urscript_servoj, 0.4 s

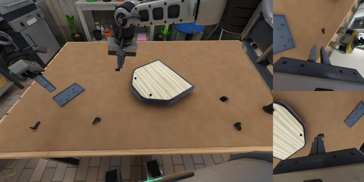R joints 104 16 -110 78 -75 64 -122, 536 -20 182, 16 19 -97, -2 98 19, 1. L joints 89 46 -100 60 -51 99 -52, 467 274 156, -41 -47 -78, -78 -26 57, 14. Torso joints 376. Base. Head -11 50. Camera 115 -15 485, 63 -12 -77, -19 -98 0
servoj([1.8219, 0.2827, -1.9123, 1.3540, -1.3057, 1.1186, -2.1342]) # right
rq_move(253) # right
servoj([1.5615, 0.7957, -1.7507, 1.0447, -0.8825, 1.7274, -0.9040]) # left
rq_move(222) # left
set_torso([0.376])
set_base([0.000, 0.000, 0.0000])
set_head([-0.1960, 0.8732])

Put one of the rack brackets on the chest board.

servoj([1.7652, 0.2704, -1.9508, 1.0337, -1.2191, 1.2553, -1.9087]) # right
rq_move(255) # right
servoj([1.5880, 1.0071, -1.7754, 1.3436, -1.1740, 1.5397, -1.1316]) # left
rq_move(225) # left
set_base([0.000, 0.000, -0.0002])
set_head([-0.1989, 0.8713])
